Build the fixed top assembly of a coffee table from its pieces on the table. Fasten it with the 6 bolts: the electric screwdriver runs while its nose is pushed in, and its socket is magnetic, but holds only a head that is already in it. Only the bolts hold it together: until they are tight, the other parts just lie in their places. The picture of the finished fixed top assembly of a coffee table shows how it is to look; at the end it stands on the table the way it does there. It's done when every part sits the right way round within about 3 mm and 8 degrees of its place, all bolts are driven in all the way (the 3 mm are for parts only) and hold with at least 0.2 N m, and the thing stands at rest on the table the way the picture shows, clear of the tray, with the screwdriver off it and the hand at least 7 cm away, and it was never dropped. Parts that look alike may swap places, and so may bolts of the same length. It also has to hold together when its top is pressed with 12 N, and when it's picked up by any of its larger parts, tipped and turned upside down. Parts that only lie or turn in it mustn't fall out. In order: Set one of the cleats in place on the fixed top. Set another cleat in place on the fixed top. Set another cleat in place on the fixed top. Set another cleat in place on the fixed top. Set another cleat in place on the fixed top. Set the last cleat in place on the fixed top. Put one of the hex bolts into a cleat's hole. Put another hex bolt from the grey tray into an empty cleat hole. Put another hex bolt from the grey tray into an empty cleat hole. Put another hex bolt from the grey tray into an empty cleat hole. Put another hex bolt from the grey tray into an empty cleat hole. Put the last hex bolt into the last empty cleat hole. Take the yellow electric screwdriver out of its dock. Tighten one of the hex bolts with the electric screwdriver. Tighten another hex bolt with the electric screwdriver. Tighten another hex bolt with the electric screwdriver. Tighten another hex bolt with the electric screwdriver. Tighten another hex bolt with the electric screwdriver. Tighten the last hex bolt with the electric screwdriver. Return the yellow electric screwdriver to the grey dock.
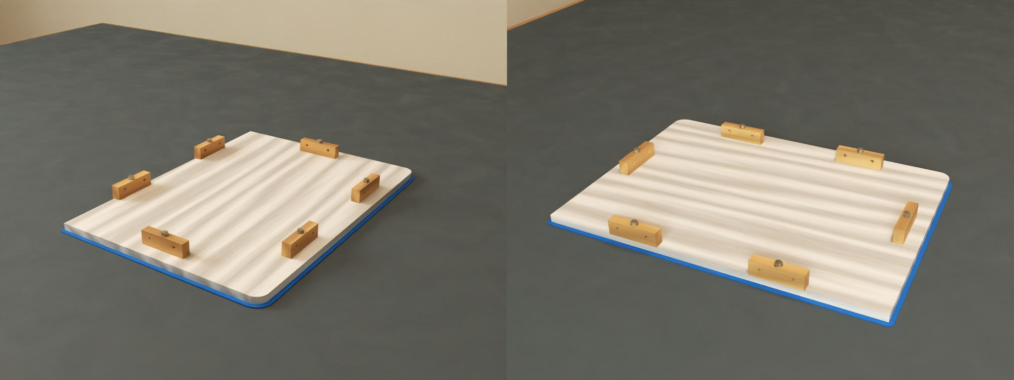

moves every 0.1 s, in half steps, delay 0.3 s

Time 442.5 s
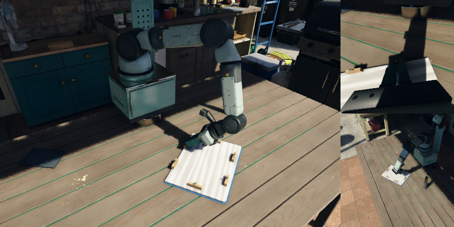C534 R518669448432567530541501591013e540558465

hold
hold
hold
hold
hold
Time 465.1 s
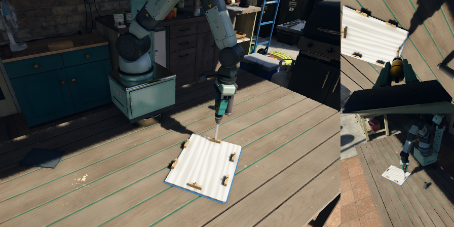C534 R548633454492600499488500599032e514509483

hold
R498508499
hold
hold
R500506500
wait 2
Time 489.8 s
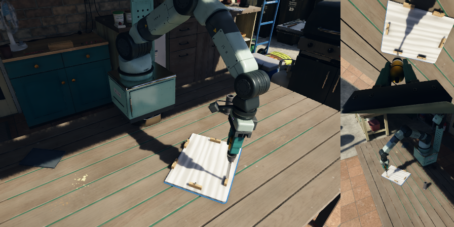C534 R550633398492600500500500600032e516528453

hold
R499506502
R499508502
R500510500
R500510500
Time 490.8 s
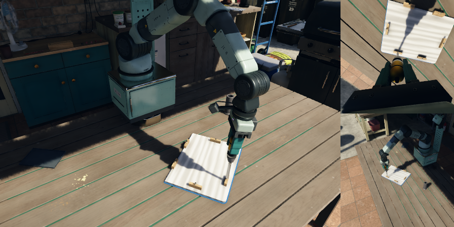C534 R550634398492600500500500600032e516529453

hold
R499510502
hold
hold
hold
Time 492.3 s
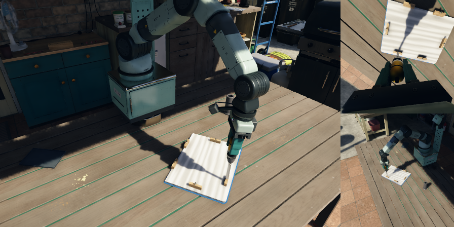C534 R550634398492600500500500600032e516529453

hold
hold
hold
R500508500
hold
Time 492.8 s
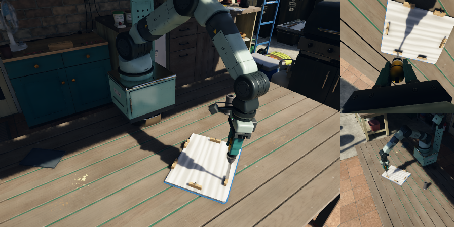C534 R550634398492600500500500600032e516529453

hold
R499510502
hold
hold
hold
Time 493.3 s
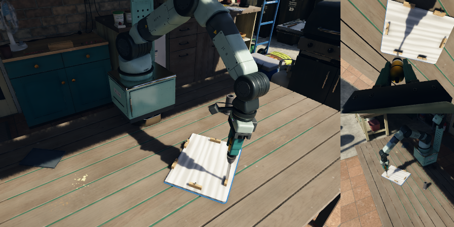C534 R550635398492600500500500600032e516529453

hold
R500510500
hold
hold
hold
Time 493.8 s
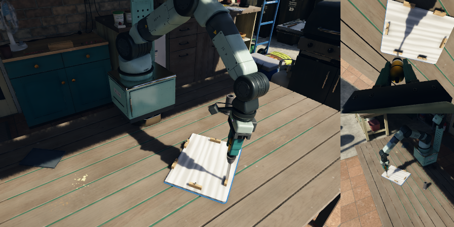C534 R550635398492600500500500600032e516529453

hold
hold
hold
hold
hold
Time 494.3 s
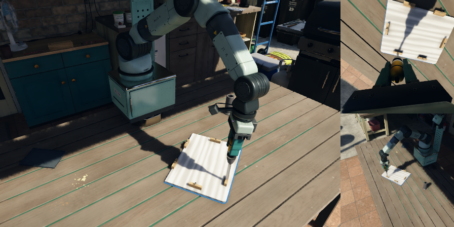C534 R550635398492600500500500600032e517529452

R499508502
hold
hold
hold
hold
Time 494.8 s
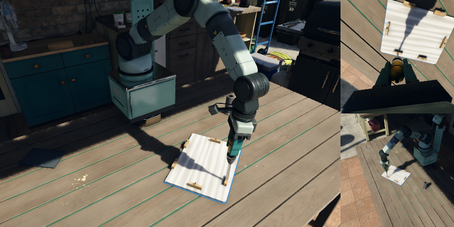C534 R550635398492600500500500600032e516529453

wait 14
R500504500
R500494500
R496480499
R488462495500502500500
R462452490500508500500
R435460485500514500500
R414474482500518500500
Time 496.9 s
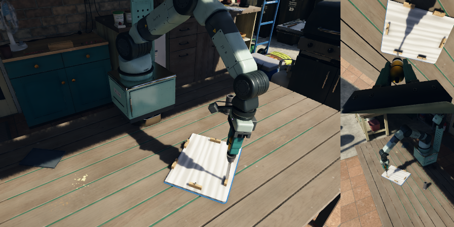C534 R548629397492600500501500600032e515527453

R411484482500518500500
R421490487500516500500
R435494488500514500500
R455498492500510500500
R471500494502506501500
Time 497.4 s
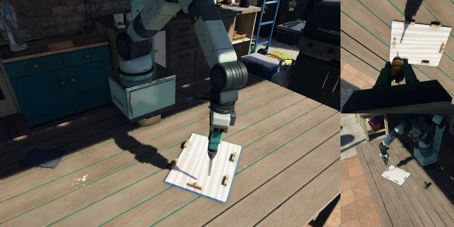C534 R528624393493600501515500599032e504518452

R487500497
R496500499
hold
hold
hold
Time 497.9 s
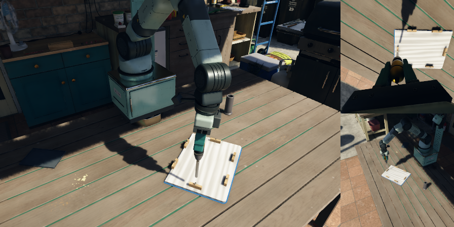C534 R521624391492600502520500598032e501517451

hold
hold
hold
R500498500
hold
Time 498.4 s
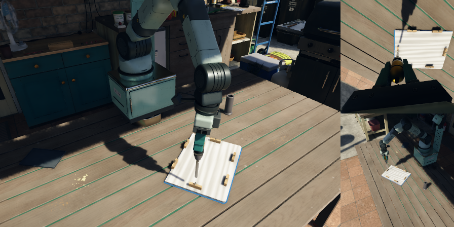C534 R521624391492600502520500598032e501517451

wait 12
R500502500
R501510498
R500516497
R500520497
R500520500
R500516500e510510498
R500510500
R500506500
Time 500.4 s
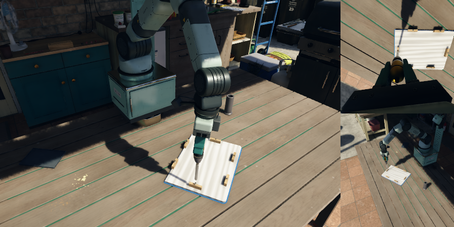C534 R521628391492600502520500598032e502520449

R500504500
R500504500
R500504500
R500504500
R502504501
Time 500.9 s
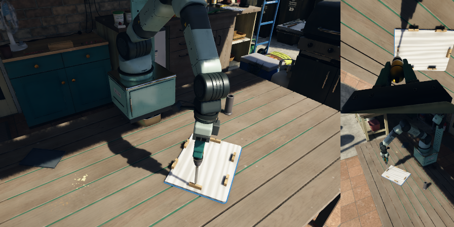C534 R521631391492600502520500598032e503521449

R502504501
R502508501
R500510500
hold
hold
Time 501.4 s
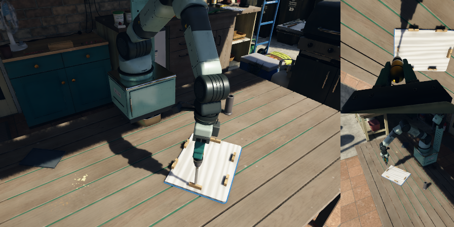C534 R521632391492600502520499598032e504522449

R499506502
hold
hold
hold
hold
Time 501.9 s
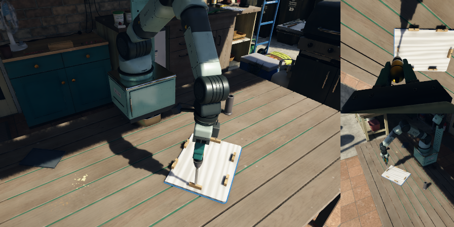C534 R521633391492600502520499598032e504522448

hold
R500506500
R500508500
R499510502
R499510502
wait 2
R499508502
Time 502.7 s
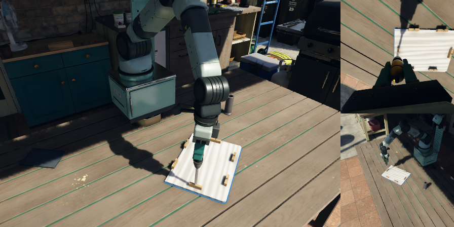C534 R521633391492600502520499598032e504522448

hold
R499510502
hold
hold
hold
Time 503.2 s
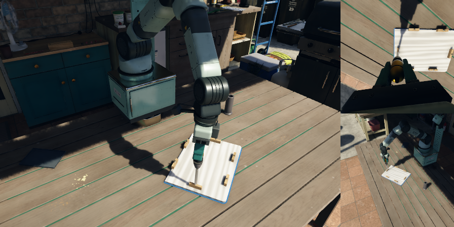C534 R521634391492600502520499598032e504522448

hold
hold
hold
R499508502
hold
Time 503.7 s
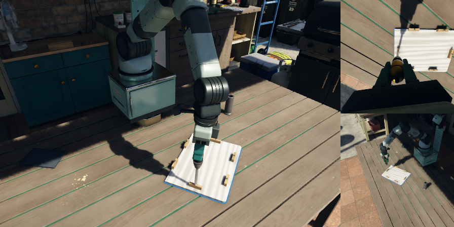C534 R521634391492600502520499598032e504522448

R499510502
hold
hold
hold
hold
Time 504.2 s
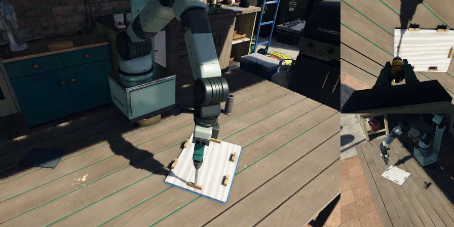C534 R521634391492600502520500598032e504522448

hold
hold
R499510502
hold
hold
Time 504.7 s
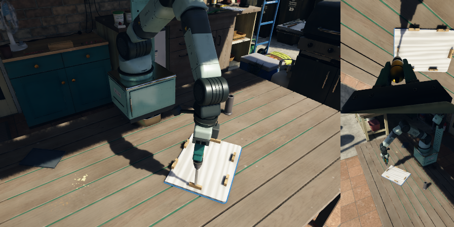C534 R521634391492600502520500598032e504522448

hold
hold
hold
R499510502
hold
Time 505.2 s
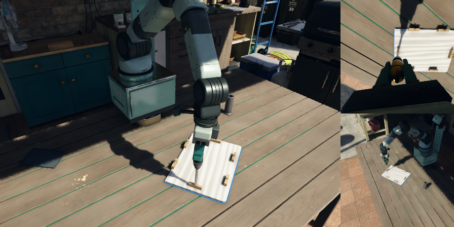C534 R521634391492600502520500598032e504522448

hold
hold
hold
R499510502
hold
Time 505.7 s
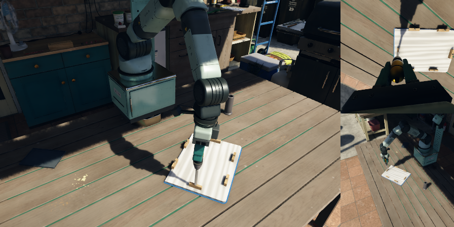C534 R521635391492600502520500598032e504522448

hold
hold
hold
hold
hold
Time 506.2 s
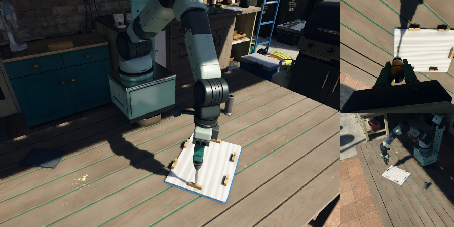C534 R521635391492600502520500598032e504523448

hold
hold
hold
hold
hold
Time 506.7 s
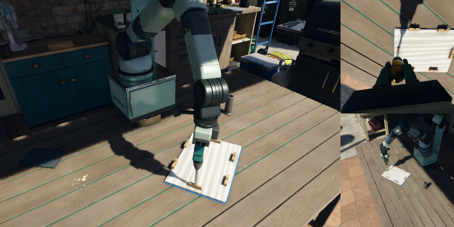C534 R521635391492600502520500598032e504523448

hold
hold
hold
hold
hold
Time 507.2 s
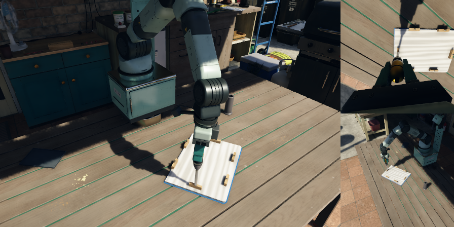C534 R521635391492600502520500598032e504523448

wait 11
R500504500
R500498500
R500488500
R497474503
R489460517
R477458538
R466466557
R459476569
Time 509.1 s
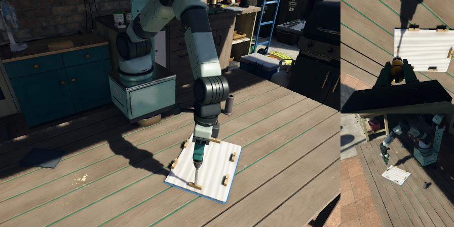C534 R520631392492600502520500598032e503519450

R456486573500502500500
R457492568
R463496558
R470498546
R478498533
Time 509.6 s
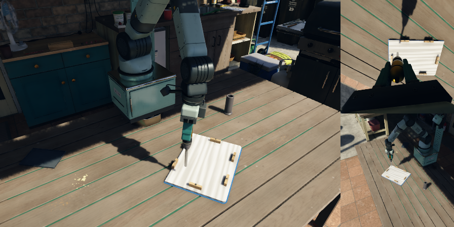C534 R510625408493600501521500598032e495506462

R488498521
R493500512
hold
R500498500
hold
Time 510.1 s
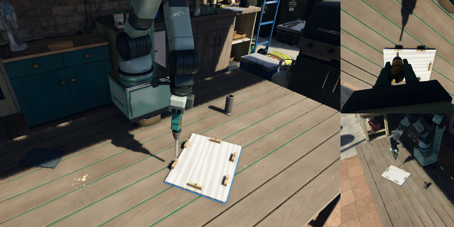C534 R503624418493600502521500598032e491503466

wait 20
R499504502
R499512502
R497518500
R497522500
R499520502
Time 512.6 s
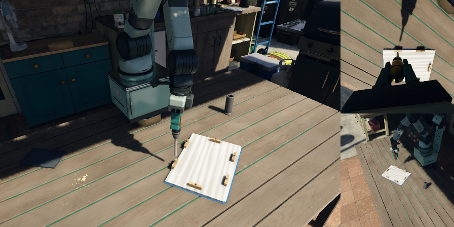C534 R503625418493600502521500598032e492503465

R500514500
R500510500
R500506500
R500502500
R500502500
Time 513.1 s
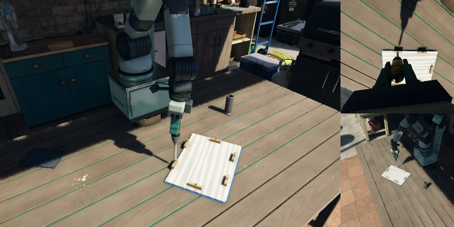C534 R503630418492600502521500598032e493505462

R500502500
R500504500
R500504500
R500504500
R500506503
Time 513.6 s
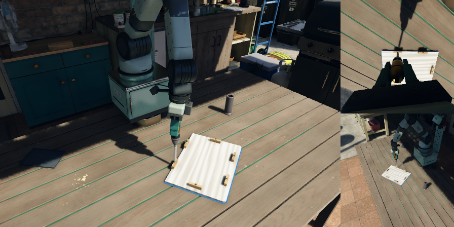C534 R503632418493600502521500598032e494506461

R500508503
hold
hold
hold
hold
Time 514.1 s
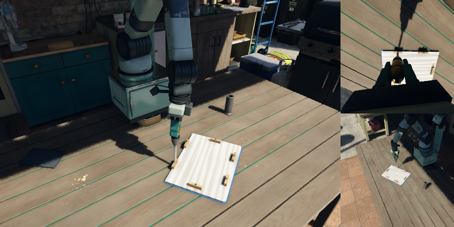C534 R503633418492600501521500598032e494506461

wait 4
R500506500
R500508500
R499508502
R499508502e510506498
hold
hold
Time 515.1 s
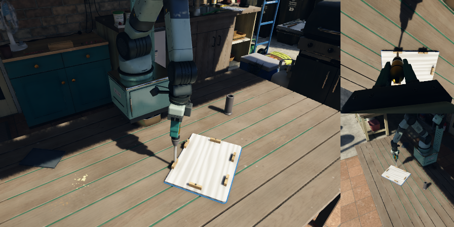C534 R503633419492600502521500598032e494507461

hold
R499508502
hold
hold
hold
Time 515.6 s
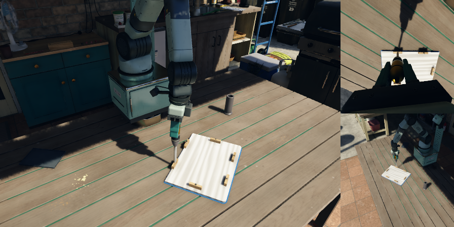C534 R503633419493600502521500598032e495507461

hold
R500508500
hold
hold
hold
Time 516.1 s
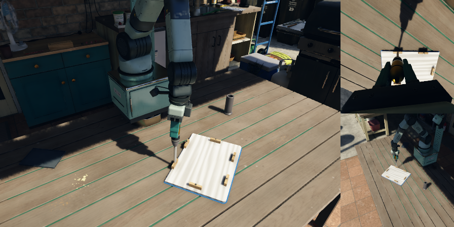C534 R503634419493600502521500598032e495507461

hold
R499508502
hold
hold
hold
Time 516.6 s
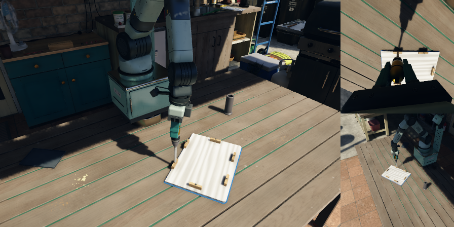C534 R503634419492600502521500598032e495507461

hold
hold
R499508502
hold
hold
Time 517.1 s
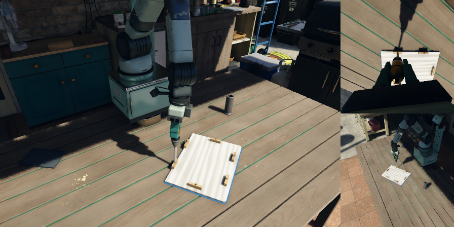C534 R503634419493600502521500598032e495507461

hold
hold
hold
hold
R499508502
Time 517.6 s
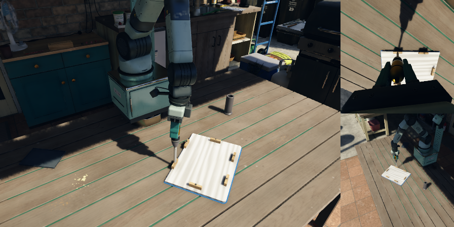C534 R503634419493600502521500598032e495507461

hold
hold
hold
R500508500
hold
